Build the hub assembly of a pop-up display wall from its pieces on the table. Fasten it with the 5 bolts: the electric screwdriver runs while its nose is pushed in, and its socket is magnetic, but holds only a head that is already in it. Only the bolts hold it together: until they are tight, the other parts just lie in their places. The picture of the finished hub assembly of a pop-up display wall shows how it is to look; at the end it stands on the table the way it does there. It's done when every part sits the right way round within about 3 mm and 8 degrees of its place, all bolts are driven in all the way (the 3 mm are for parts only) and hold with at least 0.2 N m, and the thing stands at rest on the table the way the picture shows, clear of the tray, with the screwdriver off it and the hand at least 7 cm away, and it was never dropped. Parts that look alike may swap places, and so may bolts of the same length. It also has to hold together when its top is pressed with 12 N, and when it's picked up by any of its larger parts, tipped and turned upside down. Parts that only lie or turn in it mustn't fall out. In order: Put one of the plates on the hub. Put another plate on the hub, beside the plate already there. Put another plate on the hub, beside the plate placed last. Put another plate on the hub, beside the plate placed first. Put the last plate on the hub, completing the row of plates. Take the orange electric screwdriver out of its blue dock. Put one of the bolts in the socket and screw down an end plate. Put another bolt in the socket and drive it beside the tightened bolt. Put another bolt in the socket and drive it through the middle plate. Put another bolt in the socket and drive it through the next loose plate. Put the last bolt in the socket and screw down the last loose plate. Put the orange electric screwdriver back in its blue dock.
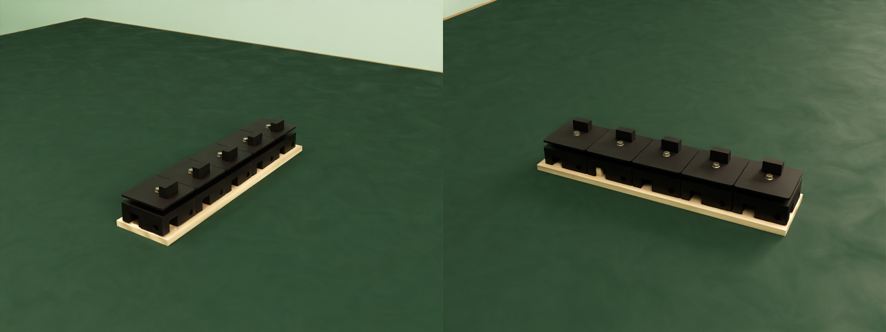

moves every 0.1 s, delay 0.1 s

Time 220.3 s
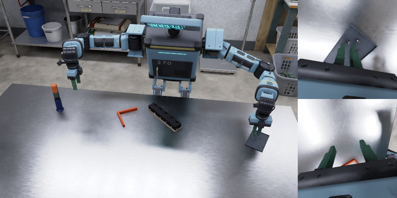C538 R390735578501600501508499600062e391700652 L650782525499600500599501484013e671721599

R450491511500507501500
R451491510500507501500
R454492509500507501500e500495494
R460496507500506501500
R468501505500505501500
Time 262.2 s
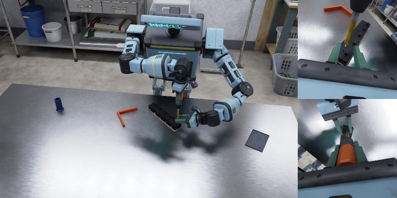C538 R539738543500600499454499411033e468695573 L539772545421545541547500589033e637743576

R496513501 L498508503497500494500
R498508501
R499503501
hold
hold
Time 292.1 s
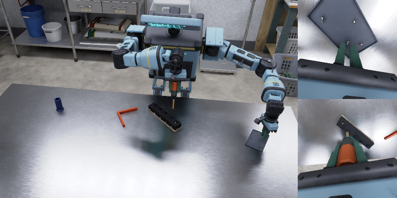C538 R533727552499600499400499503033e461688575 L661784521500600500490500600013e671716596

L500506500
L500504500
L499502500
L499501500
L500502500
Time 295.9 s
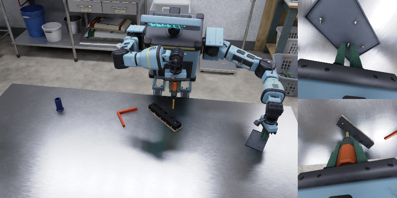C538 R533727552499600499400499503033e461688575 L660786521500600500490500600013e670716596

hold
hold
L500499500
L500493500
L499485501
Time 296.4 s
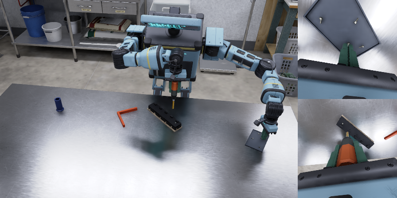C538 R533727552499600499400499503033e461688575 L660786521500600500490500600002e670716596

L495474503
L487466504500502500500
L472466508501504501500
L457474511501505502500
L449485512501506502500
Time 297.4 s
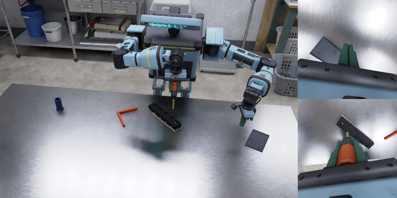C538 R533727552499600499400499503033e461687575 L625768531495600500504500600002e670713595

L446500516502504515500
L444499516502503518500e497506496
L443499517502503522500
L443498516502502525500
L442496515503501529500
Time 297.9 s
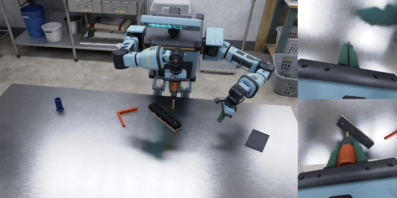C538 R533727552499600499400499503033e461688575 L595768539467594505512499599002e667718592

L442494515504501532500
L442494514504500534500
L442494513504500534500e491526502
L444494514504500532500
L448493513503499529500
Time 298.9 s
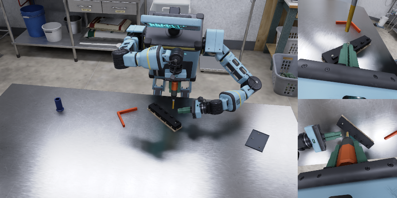C538 R533727552499600499400499503033e461688575 L537763554404525513514500599002e652747591

L489501501
hold
L499500500
hold
hold
hold
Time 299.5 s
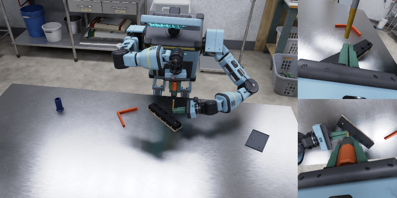C538 R533727552499600499400499503033e461688575 L533763554404524513514500599002e650748590

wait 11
R500499501
R500500503
R500502504
R501502504
R501502504
R501503503
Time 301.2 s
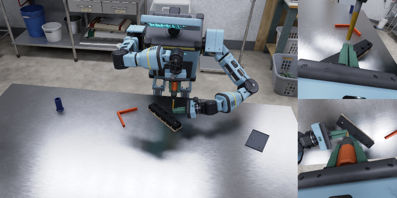C538 R533728554499600499400499503033e460688575 L533763554404524513514500599002e650748590

R500504502
R500502501
hold
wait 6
R500500500
R501501500
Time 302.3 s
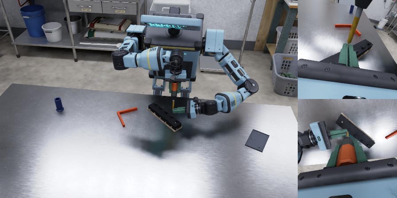C538 R533729555499600499400499503033e460689575 L533763554404524513514500599002e650748590

R501501499
hold
R501499500
R501499501
R500499501
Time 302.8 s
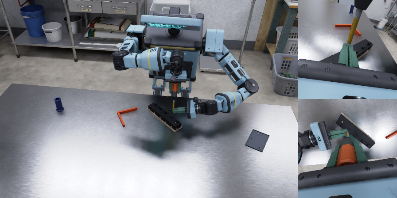C538 R534730554499600499400499503033e461689574 L533763554404524513514500599002e650748590

R499500501
R498500499
hold
R500500498
R501500499
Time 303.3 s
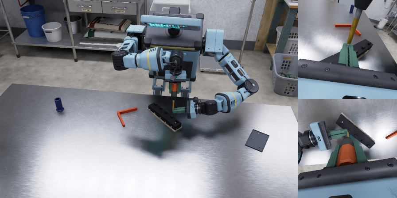C538 R533730554499600499400499502033e460690574 L533763554404524513513500599002e650748590

R501500501
hold
hold
hold
hold
hold
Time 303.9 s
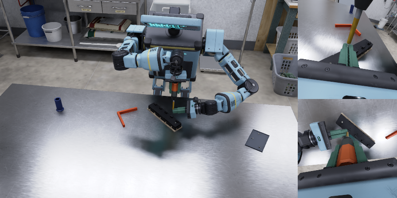C538 R533730555499600499400499502033e460689574 L533763554404524513514500599002e650748590

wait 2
R500500500500492500500
R500499500500478500500
R500499500500467500500
R500500500500460500500e499502500
R500500500500457500500
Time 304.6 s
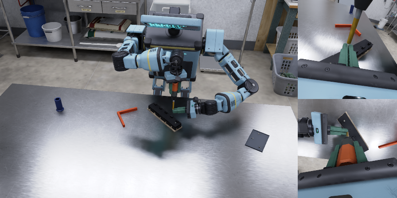C538 R533730554499600499406499466033e460691574 L533763554404524513514500599002e650748590

R500499501500457500500e497492502
R500499501500457500500e497490502 Le501498499
R500498500500458500500
R500500500500460500500
R500497500499462499500
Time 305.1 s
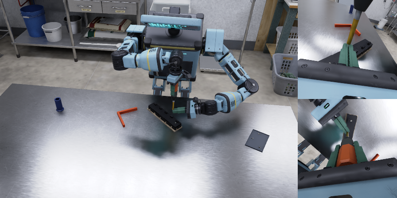C538 R533730554500600499459499409033e460690575 L533763554404523513514500599001e650747590

R500499500500473500500e499501500
R500499500500491500500
hold
L500499500
hold
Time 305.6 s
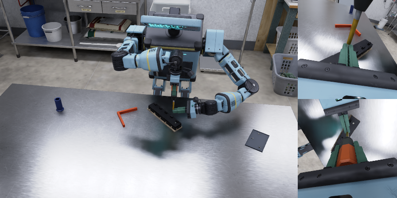C538 R533730554501600499487499401033e460690574 L533763554404524513514500599002e650748589

R500500500
hold
hold
R500499500
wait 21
L500500500500500500531
hold
hold
hold
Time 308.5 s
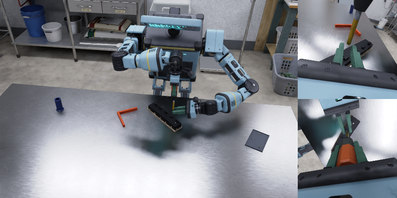C538 R533730554501600498487499401033e459690574 L533763554404524513514500599025e650748589

hold
hold
R500501500 L499503501500500498500
R500504500 L496510501499500493500
R498510500 L494517502498500488500
R495517499501500500500 L492523504498500484500
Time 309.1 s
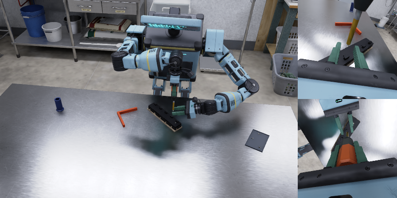C538 R533731554501600498487499401033e459691574 L532765555405528513513500599033e650746588

R494521499 L493523504498500484500
R494520500 L495517503498500488500
R495516501 L497510502499499493500
R497510501
R499504501 L500500500500500499500
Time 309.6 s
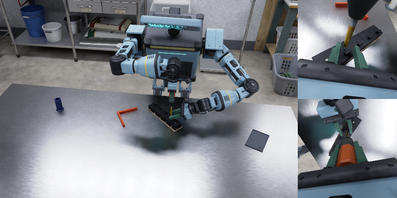C538 R530742554501600499487499401033e456698574 L529775556414550511513500599033e647741581

hold
R500499500
hold
L500500501
hold
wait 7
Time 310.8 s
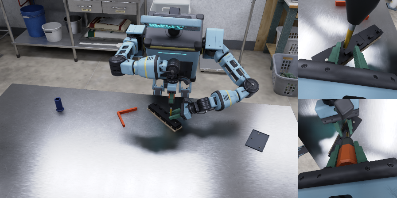C538 R530743554501600499487499401033e456698574 L529775556414550511513500599033e647741581

hold
hold
hold
hold
hold
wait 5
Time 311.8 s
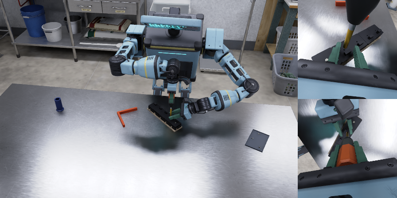C538 R530743554501600499487499401033e456698574 L529775556414550511513500599033e647741581

hold
hold
hold
hold
hold
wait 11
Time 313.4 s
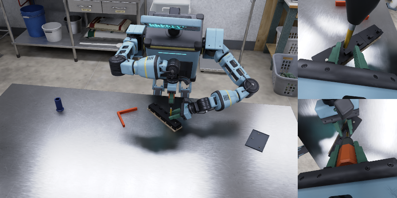C538 R530743554501600499487499401033e456698574 L529775556414550511513500599033e647741581

hold
hold
hold
hold
hold
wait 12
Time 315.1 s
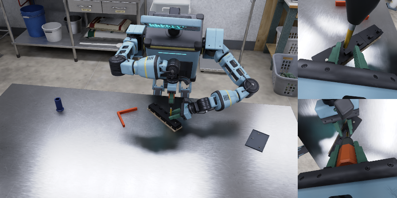C538 R530743554501600499487499401033e456698574 L529775556414550511513500599033e647741581

hold
hold
hold
hold
hold
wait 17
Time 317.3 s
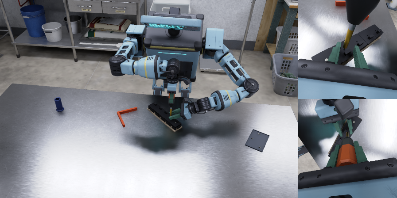C538 R530743554501600499487499401033e456698574 L529775556414550511513500599033e647741581

hold
hold
hold
hold
hold
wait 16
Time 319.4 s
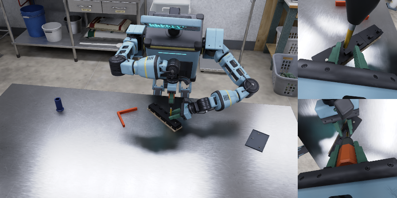C538 R530743554501600499487499401033e456698574 L529775556414550511513500599033e647741581

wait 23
R500500500
R499501500
R499502500
R499503500
R499503501
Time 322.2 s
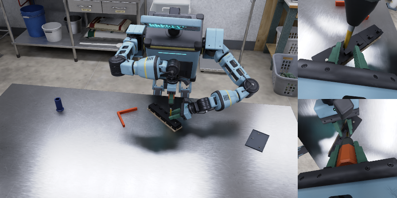C538 R529744554501600499487499401033e455699575 L529775556414550511513500599033e647741581

R499503501e499498501
R500502501
R500501500
hold
hold
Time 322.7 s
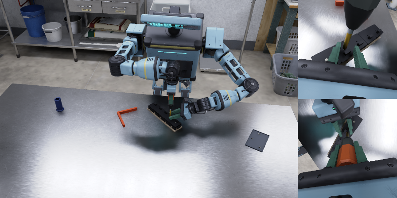C538 R529746554501600499487499401033e455699575 L529775556414550511513500599033e646740581

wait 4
R500499501
hold
R500500501
R500501501
R500502501
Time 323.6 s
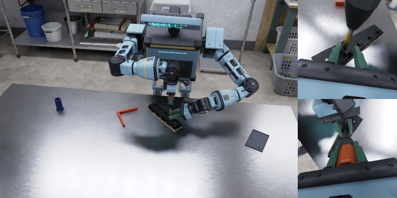C538 R529746555501600499487499401033e455699575 L529775556414550511513500599033e646740581

R500501501
hold
hold
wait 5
R499500500
R499498500
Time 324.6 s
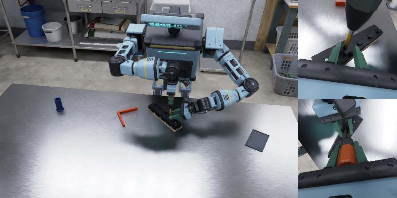C538 R529746555501600499487499401033e455699575 L529775556414550511513500599033e646740581

R499497500
hold
hold
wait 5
R501500499
hold
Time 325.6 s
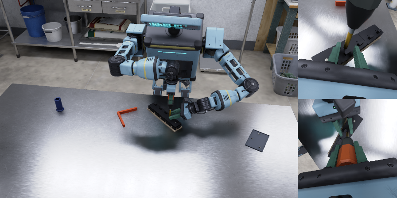C538 R529746555501600499487499401033e454699575 L529775556414550511513500599033e646740581

R501501500
R500501500
R499501500
hold
hold
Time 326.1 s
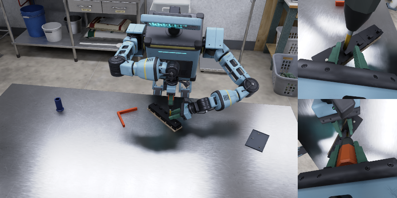C538 R529747554501600499487499401033e455699575 L529775556414550511513500599033e646740581

hold
R500499500
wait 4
R499500500
R498501500
R498501500
R499502500
R499502500
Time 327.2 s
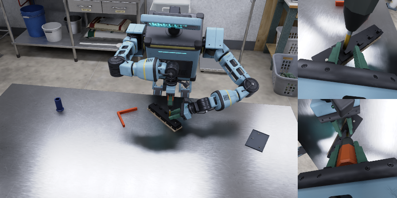C538 R528747554501600499487499401033e454700575 L529775556414550511513500599033e646740581

R498503499
R499503498
R500502498
R501502499
R502502499
R502501500
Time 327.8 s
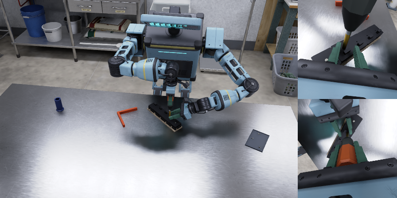C538 R528747554501600500487500401033e455700575 L529775556414550511513500599033e646740581

R502501502
R501502503
R500502503
R498502502
R497501501
